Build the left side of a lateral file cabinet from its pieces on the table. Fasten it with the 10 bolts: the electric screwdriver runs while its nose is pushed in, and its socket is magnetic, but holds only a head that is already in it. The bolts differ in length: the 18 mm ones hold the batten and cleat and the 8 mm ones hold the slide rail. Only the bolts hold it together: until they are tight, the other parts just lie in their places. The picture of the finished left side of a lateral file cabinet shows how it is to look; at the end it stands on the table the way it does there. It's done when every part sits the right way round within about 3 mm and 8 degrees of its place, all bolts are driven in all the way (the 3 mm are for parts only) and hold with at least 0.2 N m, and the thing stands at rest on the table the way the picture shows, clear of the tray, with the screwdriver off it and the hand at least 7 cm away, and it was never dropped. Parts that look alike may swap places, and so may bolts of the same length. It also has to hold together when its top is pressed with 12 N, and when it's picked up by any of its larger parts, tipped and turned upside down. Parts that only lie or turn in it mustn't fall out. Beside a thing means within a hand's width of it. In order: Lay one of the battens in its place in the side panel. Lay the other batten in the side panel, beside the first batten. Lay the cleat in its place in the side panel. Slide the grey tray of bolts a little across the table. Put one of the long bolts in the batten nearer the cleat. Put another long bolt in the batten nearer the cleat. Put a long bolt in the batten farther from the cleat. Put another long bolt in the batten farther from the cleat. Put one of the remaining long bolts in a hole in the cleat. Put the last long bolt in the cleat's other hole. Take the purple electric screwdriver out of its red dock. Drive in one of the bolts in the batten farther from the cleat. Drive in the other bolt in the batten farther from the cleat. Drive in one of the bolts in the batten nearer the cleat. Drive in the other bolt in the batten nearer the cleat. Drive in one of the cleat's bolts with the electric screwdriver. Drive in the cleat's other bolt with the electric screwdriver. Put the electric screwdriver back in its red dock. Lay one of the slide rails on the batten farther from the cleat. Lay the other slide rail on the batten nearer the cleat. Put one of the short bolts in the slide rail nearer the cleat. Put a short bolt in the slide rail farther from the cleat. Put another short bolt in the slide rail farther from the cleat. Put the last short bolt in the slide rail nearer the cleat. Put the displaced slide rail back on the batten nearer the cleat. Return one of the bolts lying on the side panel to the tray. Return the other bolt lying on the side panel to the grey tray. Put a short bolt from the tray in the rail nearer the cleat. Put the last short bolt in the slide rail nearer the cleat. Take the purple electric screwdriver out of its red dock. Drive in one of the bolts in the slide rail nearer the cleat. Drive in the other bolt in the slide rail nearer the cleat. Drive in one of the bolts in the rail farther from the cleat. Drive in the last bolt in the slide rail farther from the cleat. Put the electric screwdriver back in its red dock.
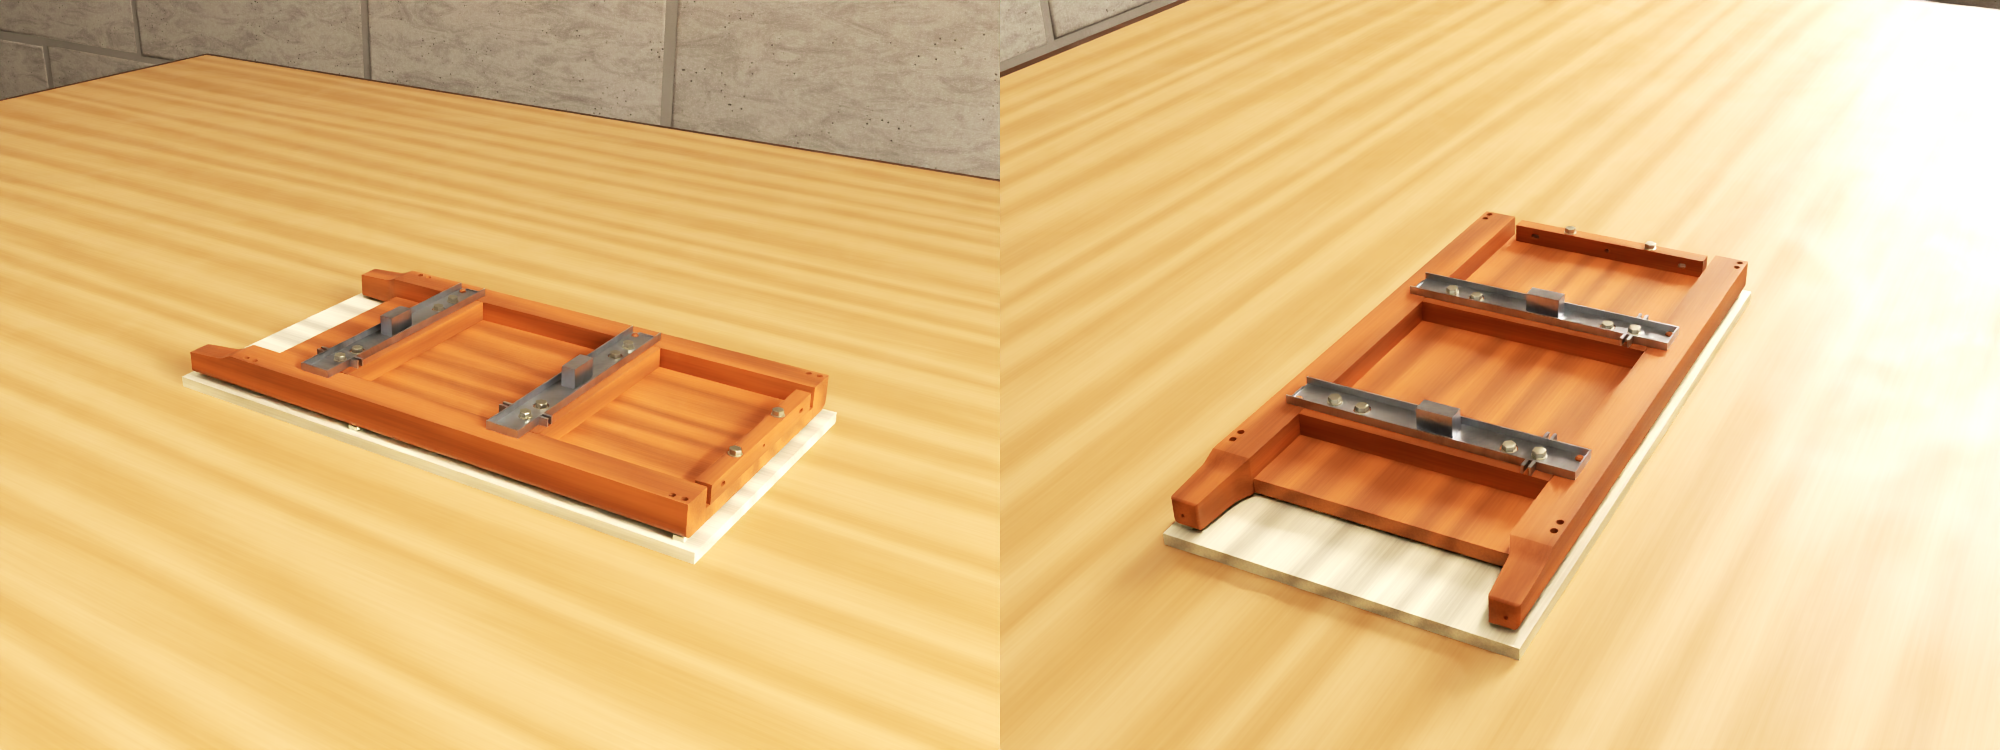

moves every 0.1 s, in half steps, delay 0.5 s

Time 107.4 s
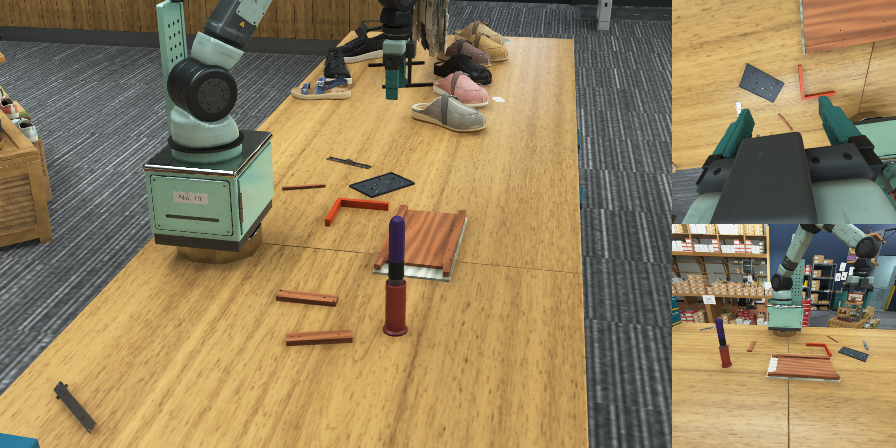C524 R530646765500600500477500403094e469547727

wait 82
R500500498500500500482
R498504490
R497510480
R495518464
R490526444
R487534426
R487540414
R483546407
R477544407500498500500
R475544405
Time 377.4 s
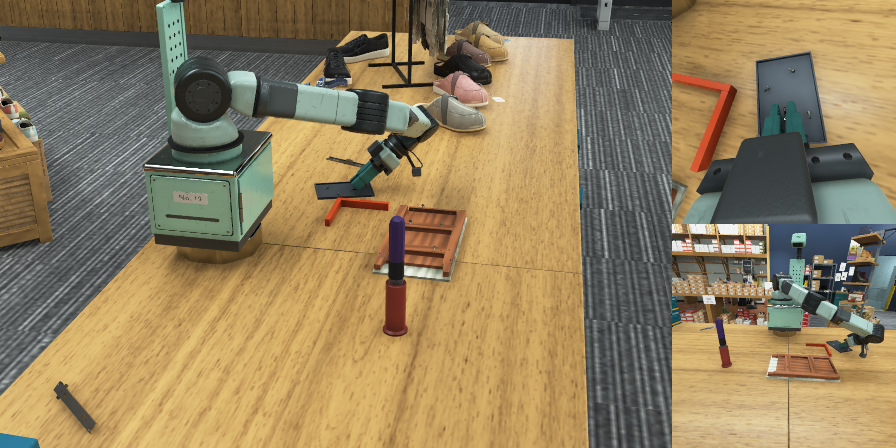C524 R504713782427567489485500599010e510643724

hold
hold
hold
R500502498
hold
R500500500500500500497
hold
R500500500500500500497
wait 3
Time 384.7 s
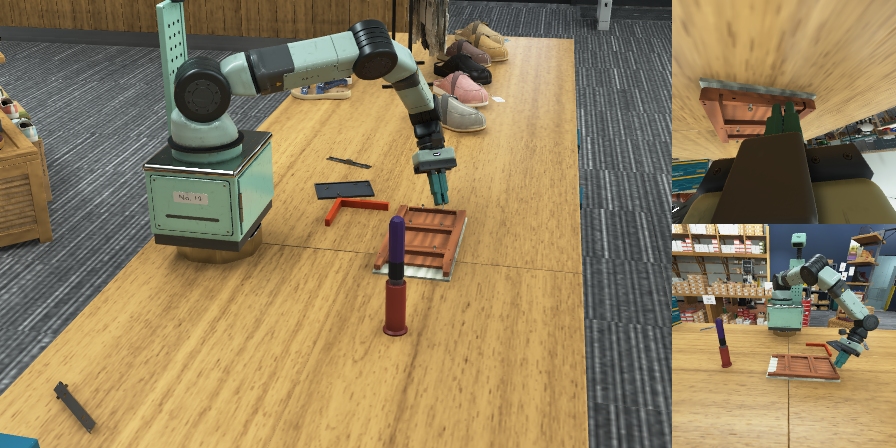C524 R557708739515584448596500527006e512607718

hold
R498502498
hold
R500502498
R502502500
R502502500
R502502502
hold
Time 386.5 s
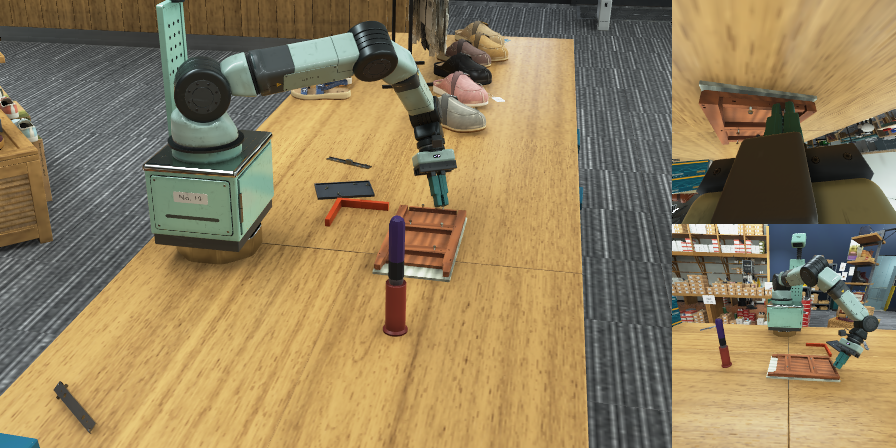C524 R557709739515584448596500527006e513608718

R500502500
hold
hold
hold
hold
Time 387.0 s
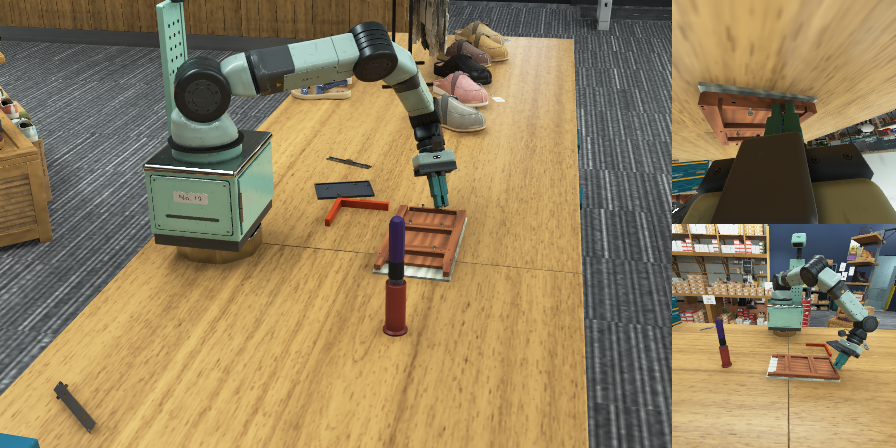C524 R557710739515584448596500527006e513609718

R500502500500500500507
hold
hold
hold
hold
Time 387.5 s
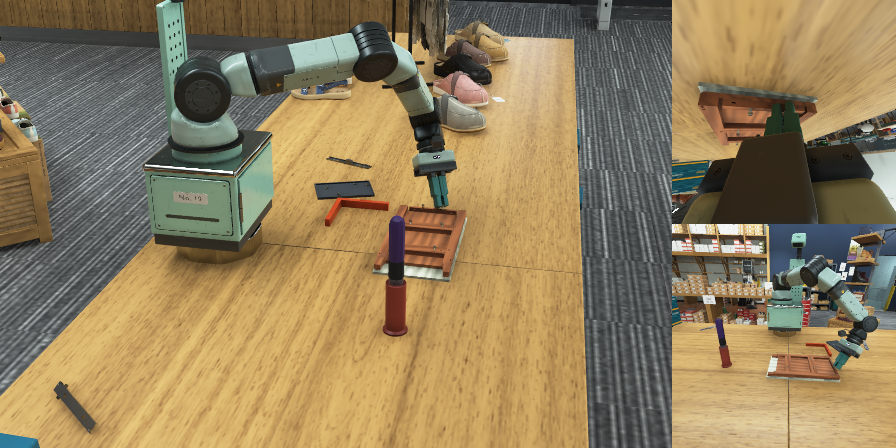C524 R557710739515584448596500527006e513609718

hold
hold
hold
hold
hold
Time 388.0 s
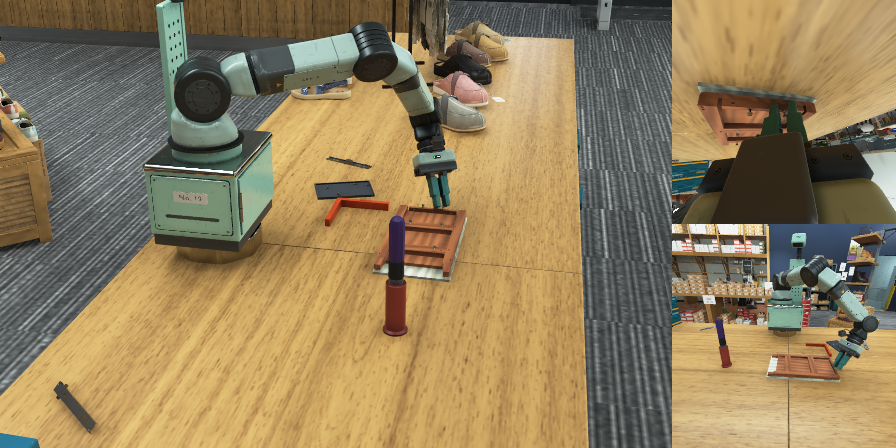C524 R557710739515584448596500527013e513609718

hold
hold
hold
hold
hold
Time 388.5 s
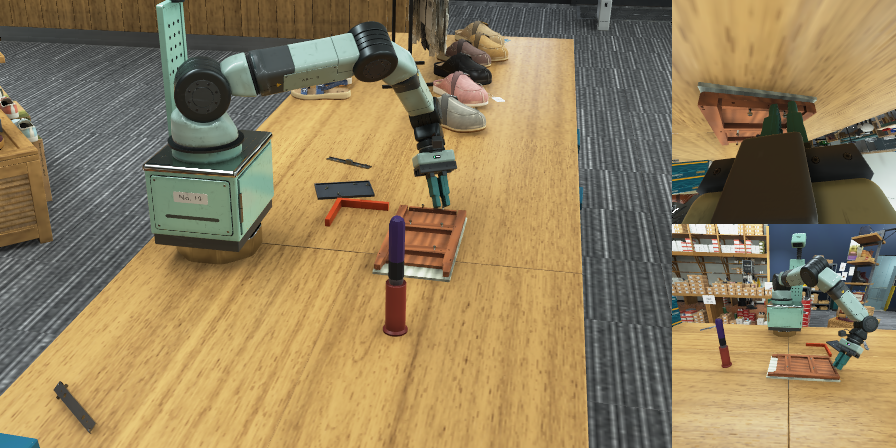C524 R557710739515584448596500527013e513609718

hold
hold
hold
hold
hold
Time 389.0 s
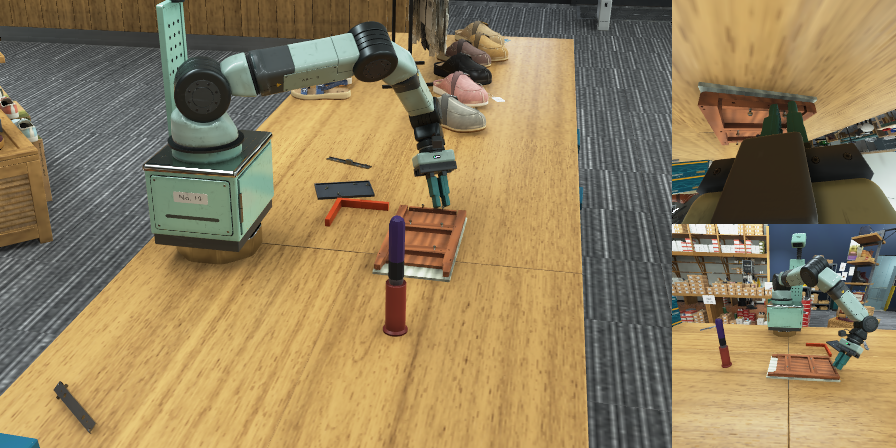C524 R557710739515584448596500527013e513609718

hold
hold
hold
hold
hold
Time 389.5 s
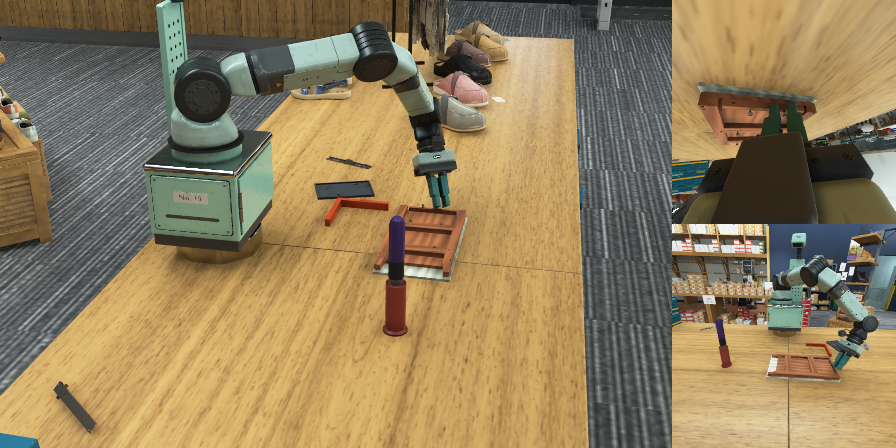C524 R557710739515584448596500527013e513609718

hold
hold
hold
hold
hold
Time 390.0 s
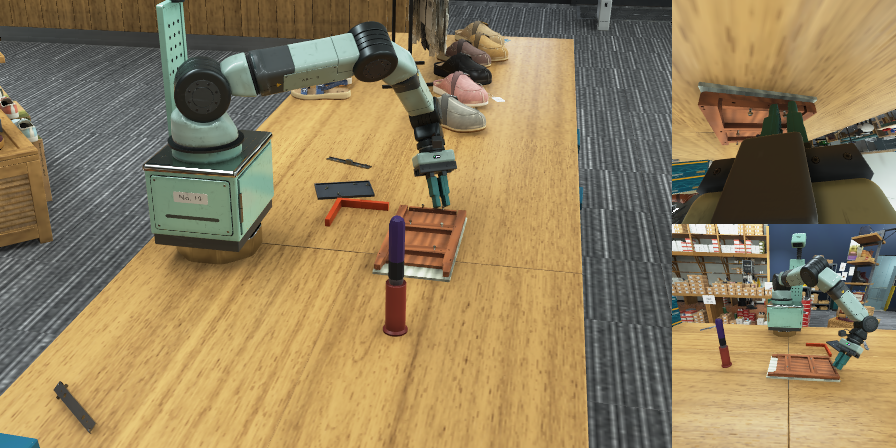C524 R557710739515584448596500527013e513609718

hold
hold
hold
hold
hold
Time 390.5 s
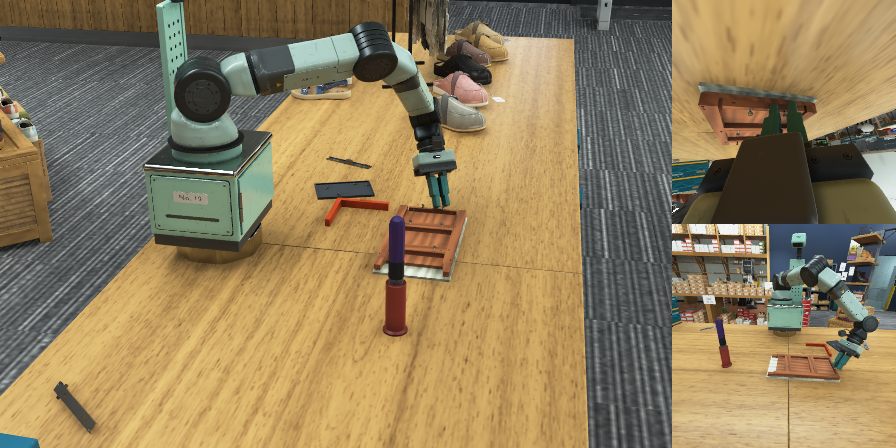C524 R557710739515584448596500527013e513609718

hold
hold
hold
hold
hold
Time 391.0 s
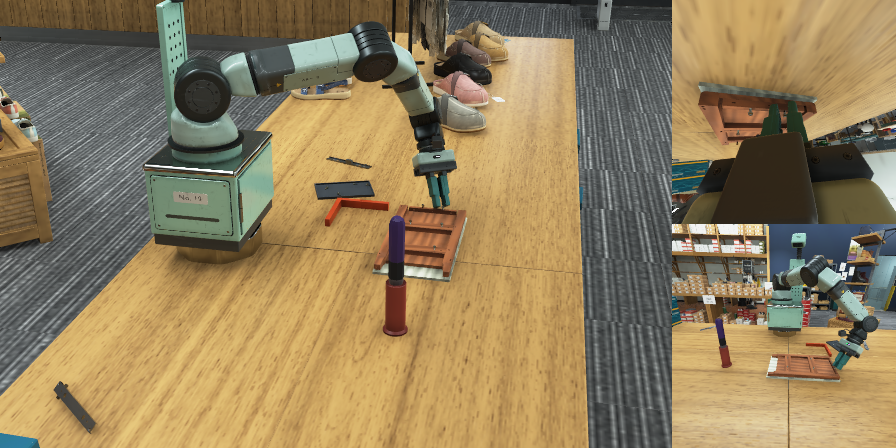C524 R557710739515584448596500527013e513609718

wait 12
R500498500
R500488500
R498474490502506500500
R491462474504516500540
R484458453506530500540
R476458433508544502540
R469462419510552502540
R467464415512556500537e491458408
R467464417512558498500
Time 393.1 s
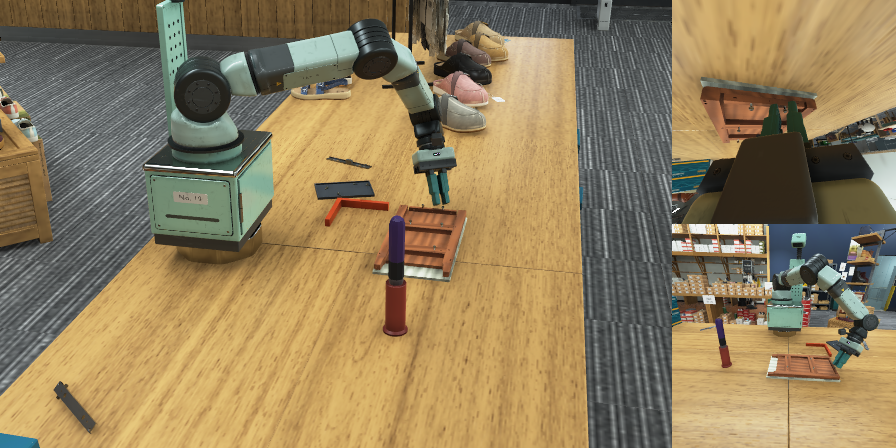C524 R556706738513584448597500524013e512604715

R469464415512558498500
R469464413512558498500
R471464417510558496500
R471464417508558494500e461460417
R471464415508556494500
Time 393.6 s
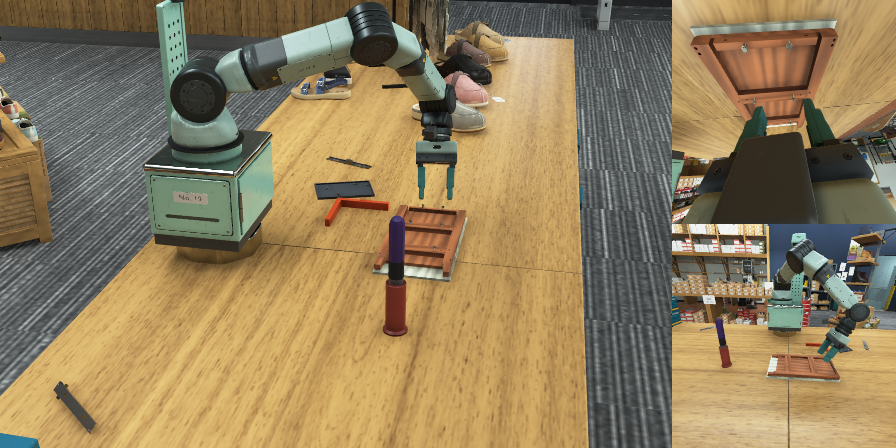C524 R549695718492589455598499480069e510592694

R471464415508556492500
R475464417508556492500
R475464415506558492500
R475466415506558490500
R475466417504556490500e436466448
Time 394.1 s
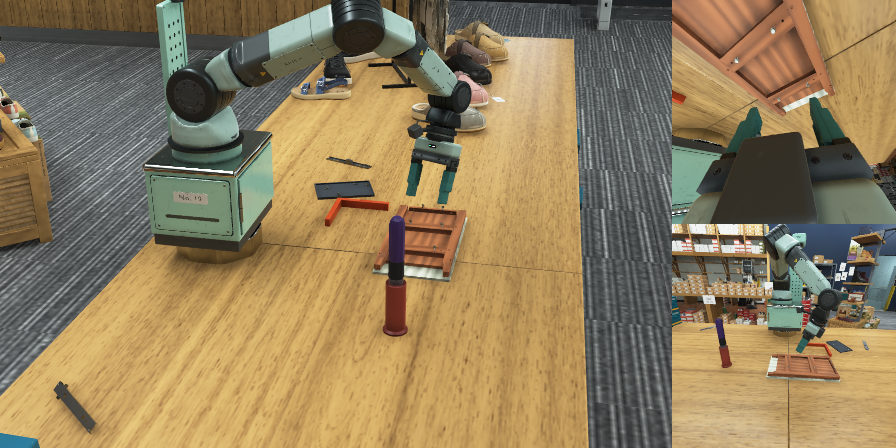C524 R541685695476593474572499431070e501580671

R475464413502556490500
R477462413500556488500
R475462411500558488500
R477464413500556490500
R477466411498556490500e445476478
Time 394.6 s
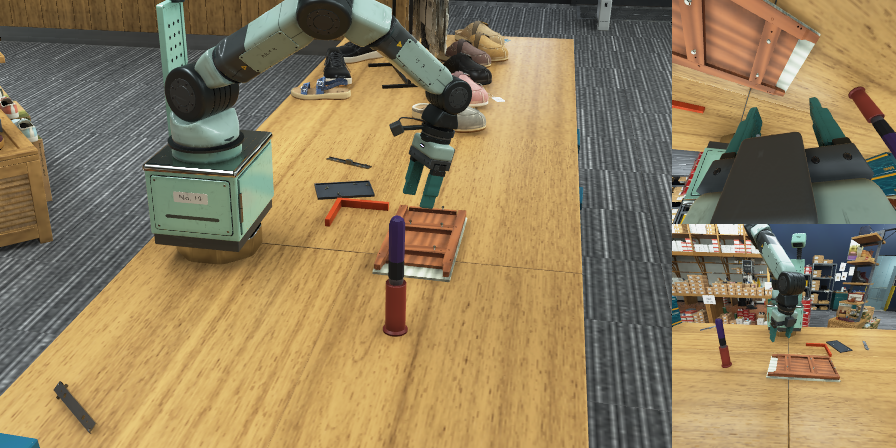C524 R534676671476597493526500403070e485569655

R477464411496556490500
R477462411494558490500
R479462411494556490500
R479464409494556490500
R479468421492548492500e470490495
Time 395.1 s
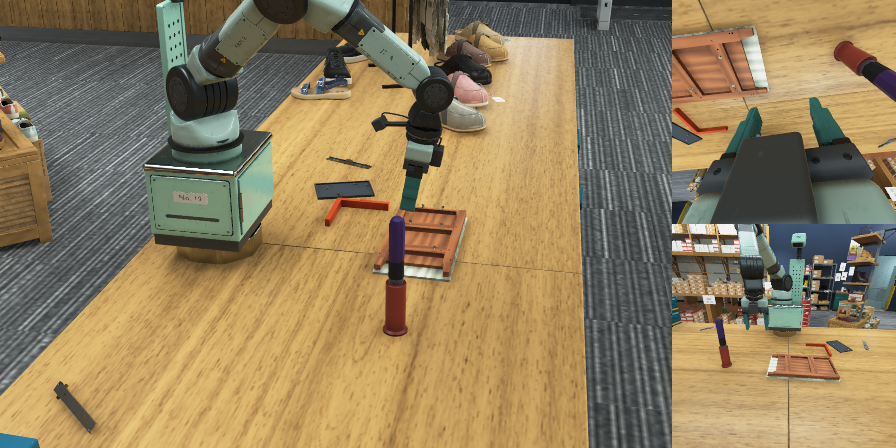C524 R528666647486599504472500404070e468560648

R484476439494538496500
R486482454496528496500
R491488472496518498500
R496494486498508500500
R500498494500504500500
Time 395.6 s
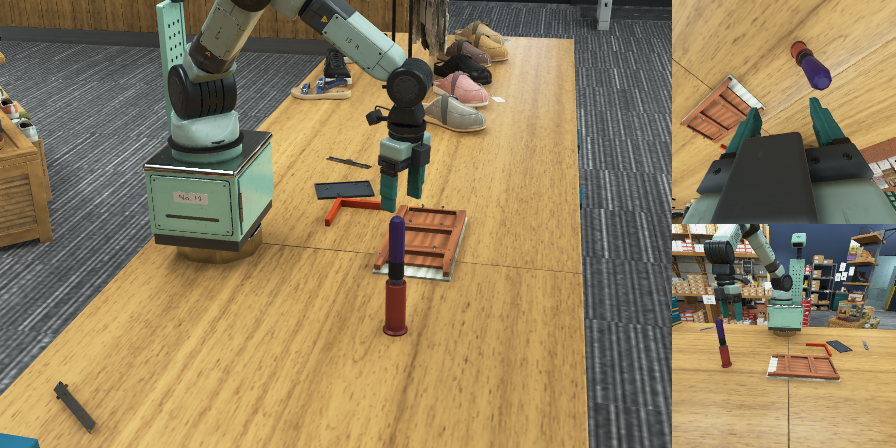C524 R522656623498600503427500432070e458555646

hold
hold
hold
hold
hold
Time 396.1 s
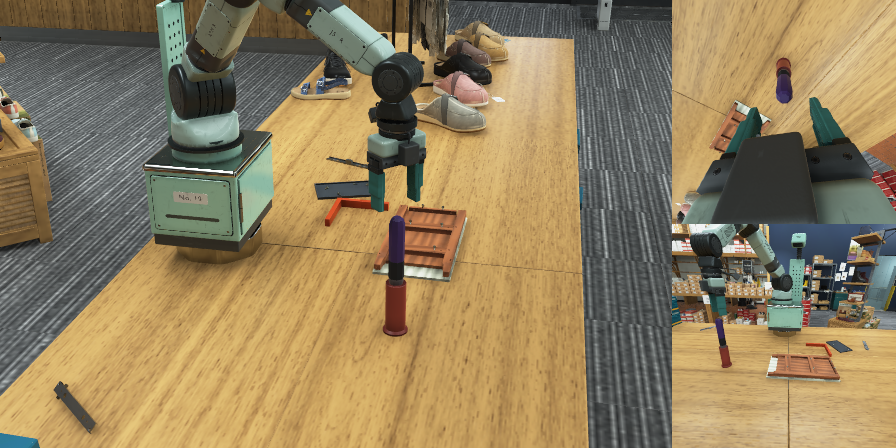C524 R520652614500600500415500447070e456554646

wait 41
R500504500498504500482
R500510498498510500500
R502524496500518500500
R504542494500524500500
R502554494500520500500
R500564498
R502566500
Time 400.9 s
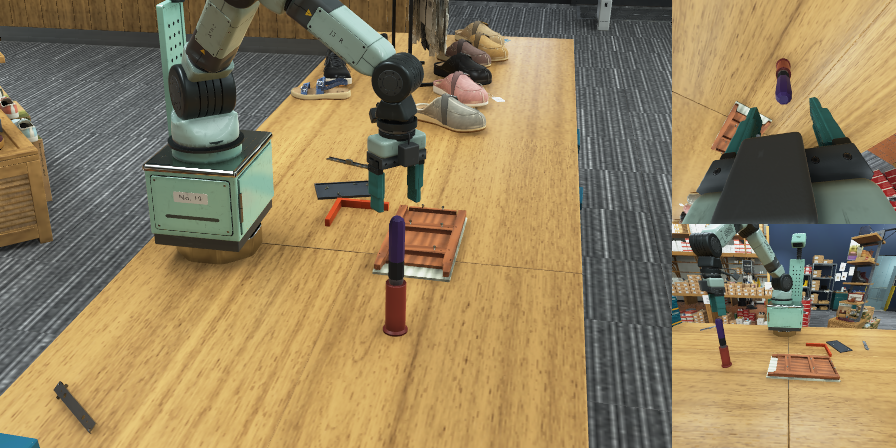C524 R520653614500600499414500449060e456554646

R502564500
R500548500
R500530500
R500514500
R500508500
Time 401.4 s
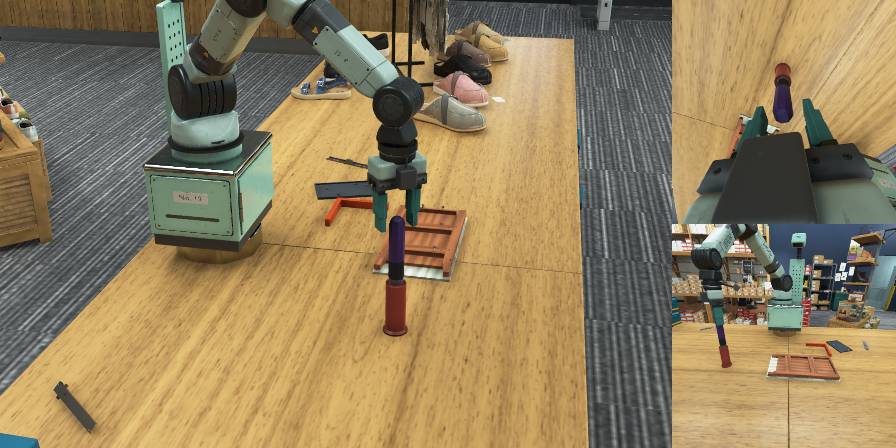C524 R520666613500600500408500462052e462561642

hold
hold
R500500500500500500460
R500500500500500500460
R500500500500500500460
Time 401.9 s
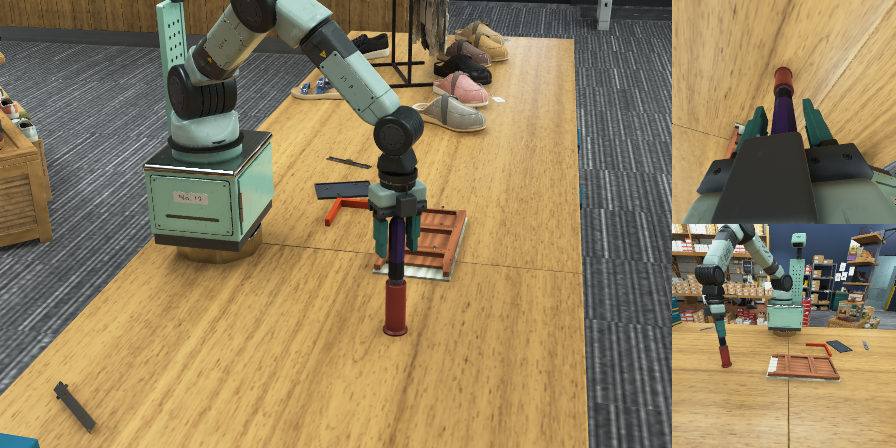C524 R520676612500600500408500462052e465564640

hold
R500500500500500500462
hold
hold
hold
hold
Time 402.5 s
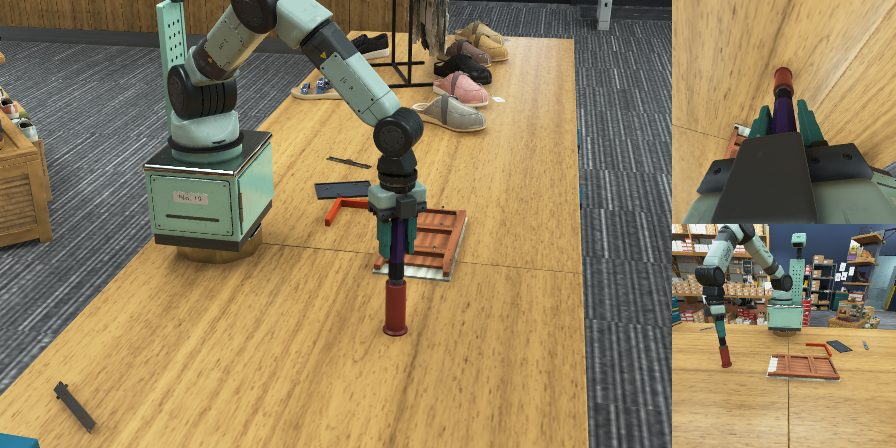C524 R520676612500600500408500462027e465564640

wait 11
R500498500
R500490500
R500476500e488490502
R500454500
R500434500
R500416500
R500406500
R500400502
R504410514502494500500
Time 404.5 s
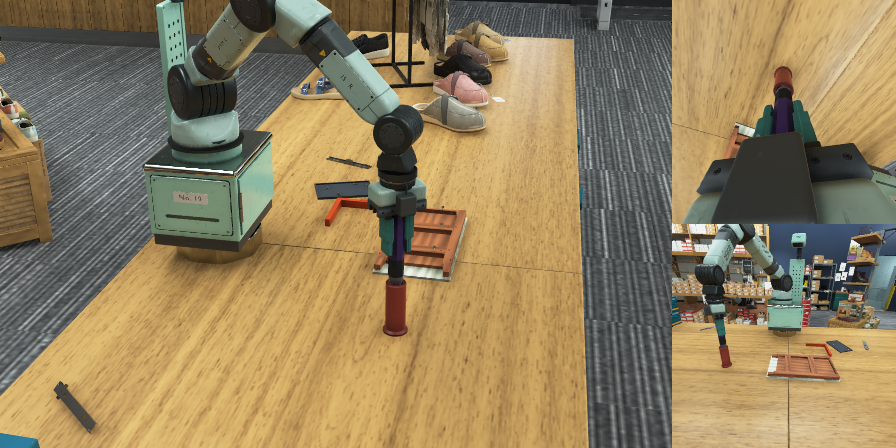C524 R520673612500600500408500462027e463562641

R511444542506482502500e489482518
R520478567508472504500
R525504583508466506500
R527520587508464506500
R529526587508466508500
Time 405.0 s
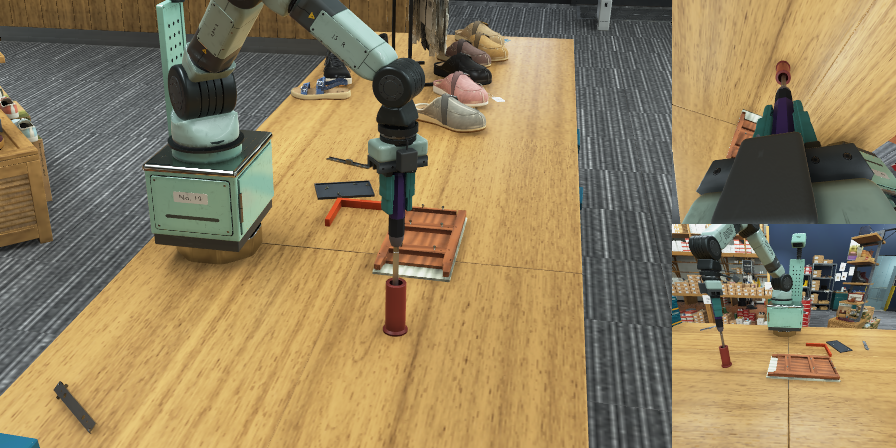C524 R520649613500600500408500461027e456552649

R529526587508466508500e534516503
R531524591508466506500
R531524591508466508500
R531524591506468508500
R533524593506468508500
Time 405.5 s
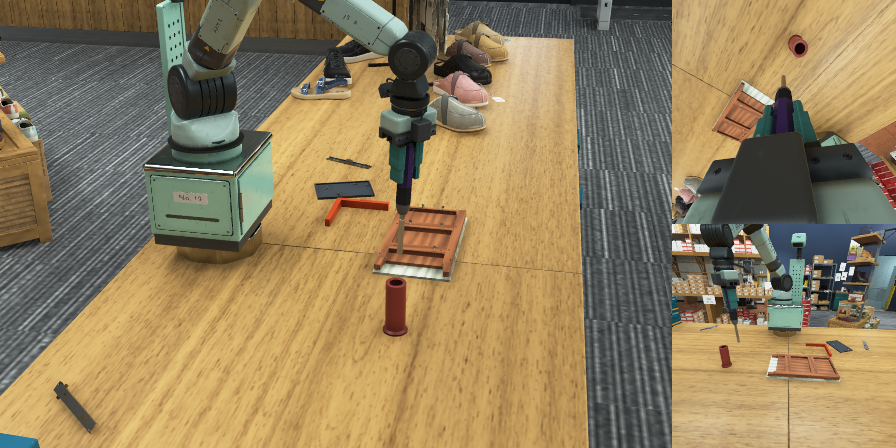C524 R526647633495600506422500437027e461552652

R533522589504468508500e553532514
R533526591504468508500
R531526585504470508500
R527528579504474508500
R518534557502482506500
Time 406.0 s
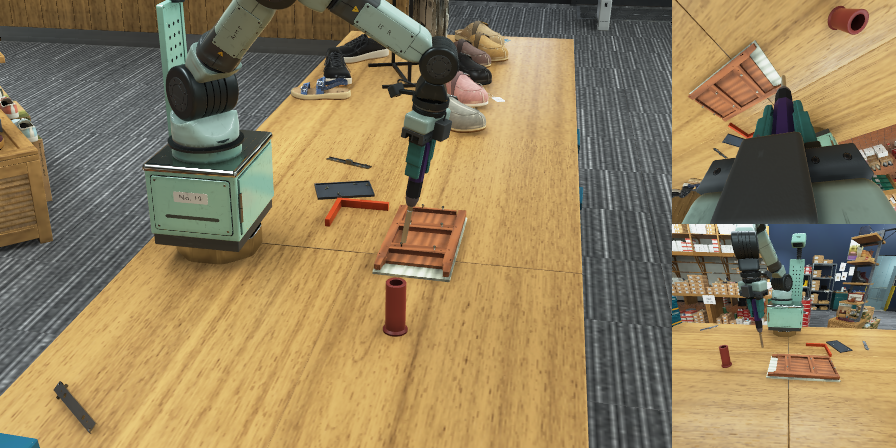C524 R534654658485598509446500416027e473558655

R511536534502488502500
R504528514
R502516504
R500508500
hold
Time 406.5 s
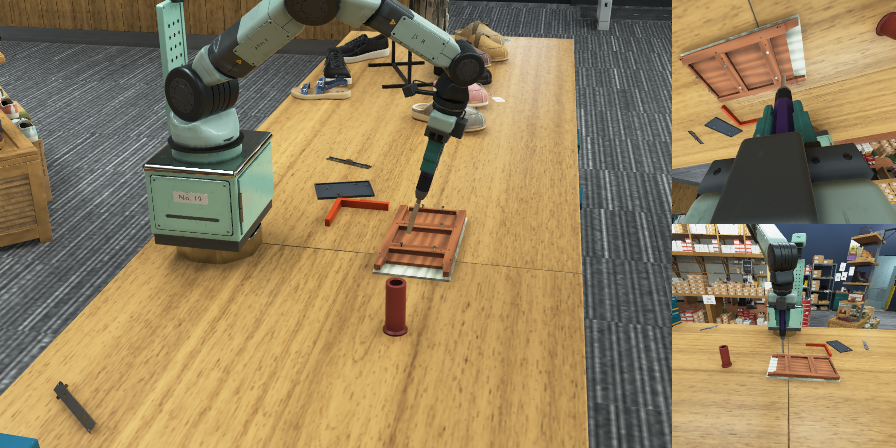C524 R542662681475596507471500404027e488568662

R500500500500500502500
hold
hold
hold
hold
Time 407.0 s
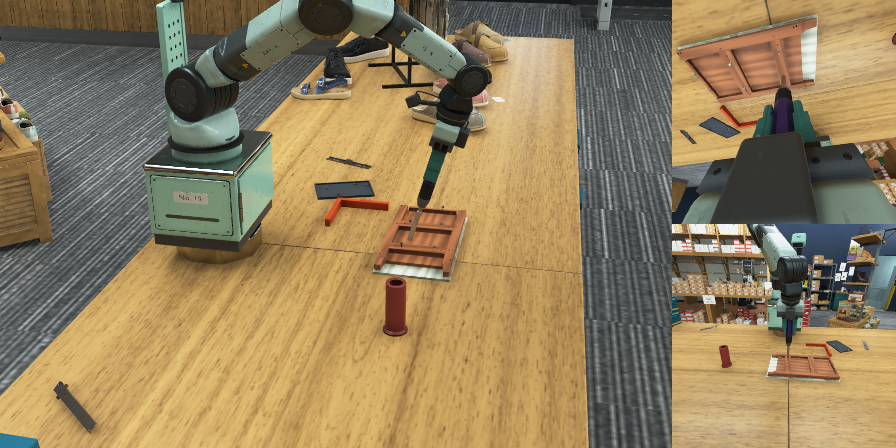C524 R543668684474596507475500403027e490570662

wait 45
R496498502
R492500502
R490502502
R490502504
R490500504
R492500502
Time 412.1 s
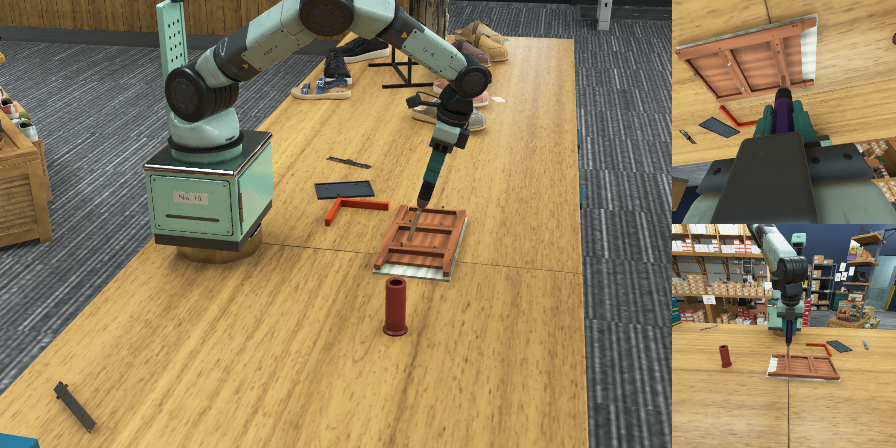C524 R543668684473596507475500403027e491570662

R498502500
R500504500
R500504500
R500504500
hold
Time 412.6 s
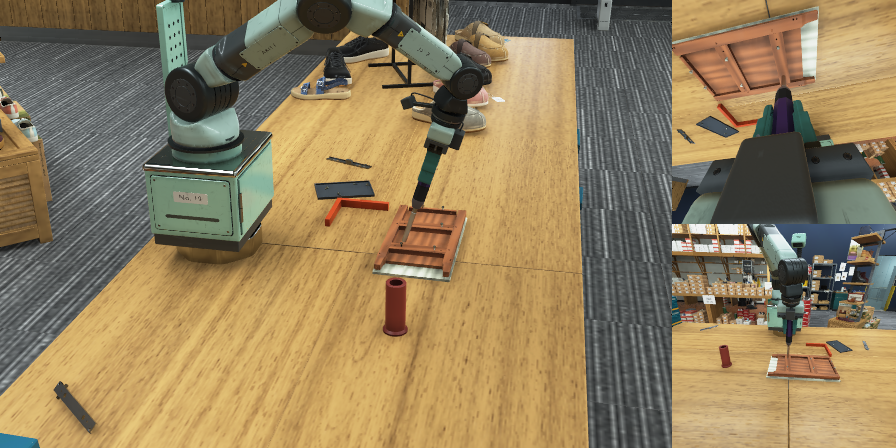C524 R540669685473596507475500403027e489569662

R500498500
hold
hold
hold
hold
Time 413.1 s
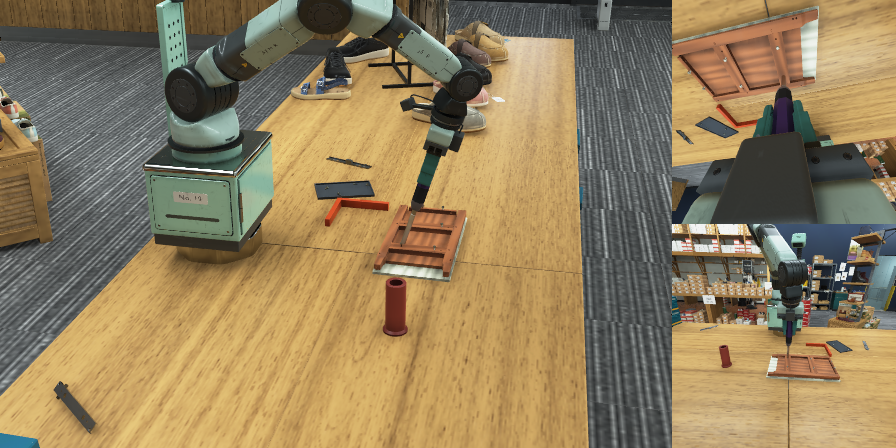C524 R540670685473596507475500403027e490570662

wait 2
R498498502
R496498502
R494498502
R494500500
R494500500
R494500502
R488498504500500496500
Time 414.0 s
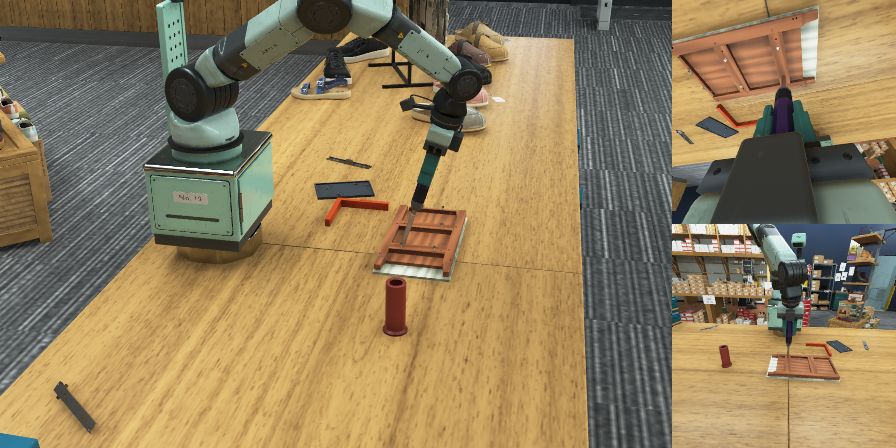C524 R540670685473596507475500403027e490569662

R480498505498500490500
R472496507497500482500
R466496509495500478500
R466498509493500478500
R468500509495500480500
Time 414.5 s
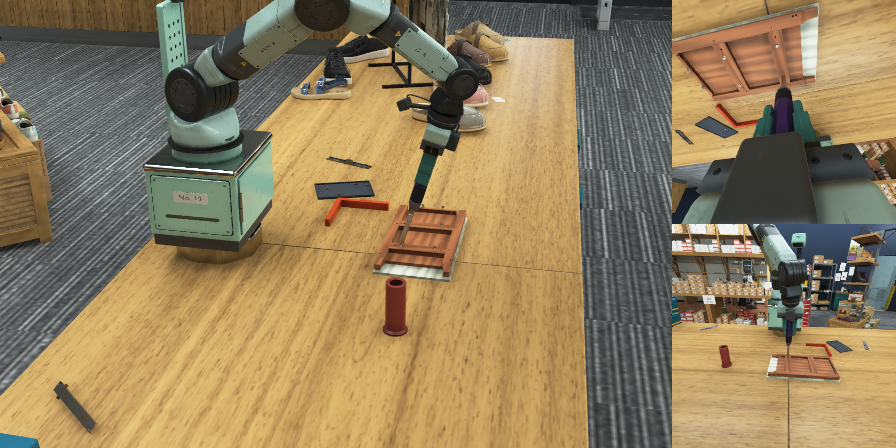C524 R538670685475597506475500403027e488567663

R478500505497500484500
R486500502498500490500
hold
hold
hold
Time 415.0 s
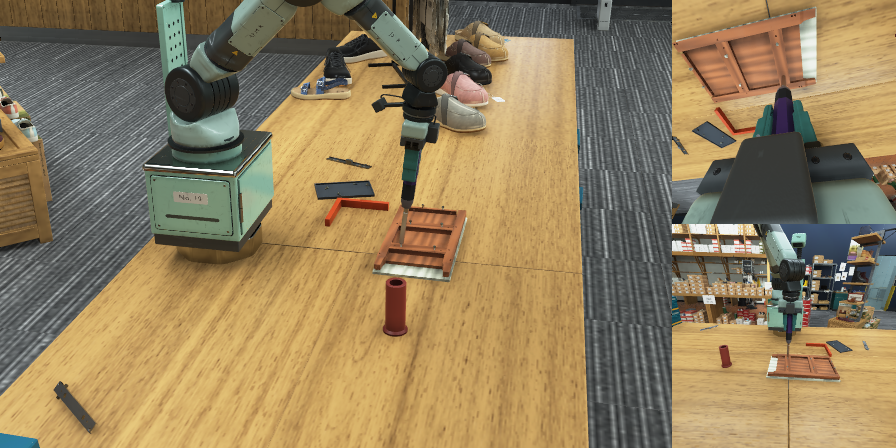C524 R531669687494600502475500403027e477554667

hold
hold
hold
hold
R500504500
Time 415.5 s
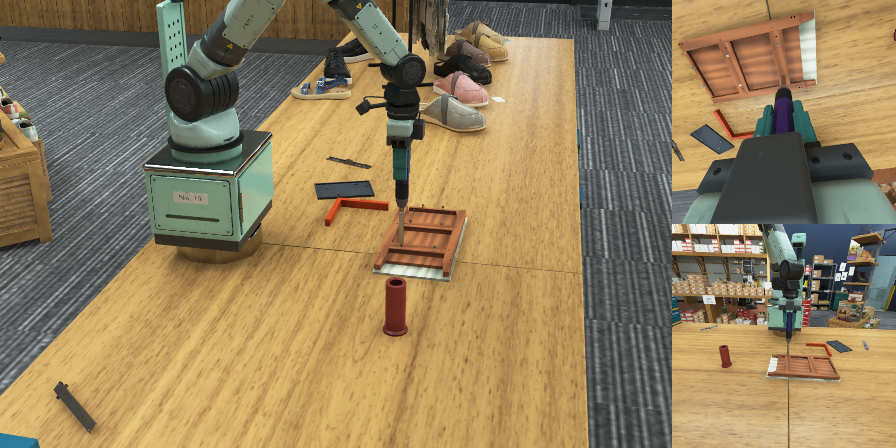C524 R528668688501600500475500403027e474551669

R500508500
R500510500
R500510500
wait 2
R500506500
hold
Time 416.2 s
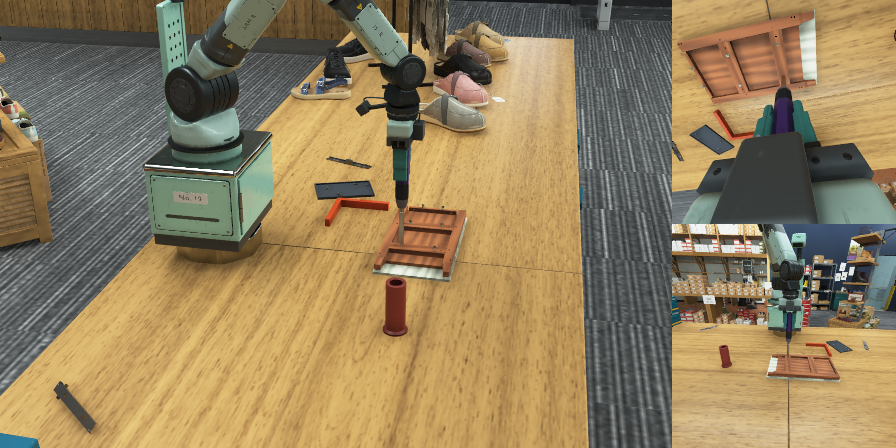C524 R528669688501600500475500403027e475552669

R500506500
R500508500
hold
hold
hold
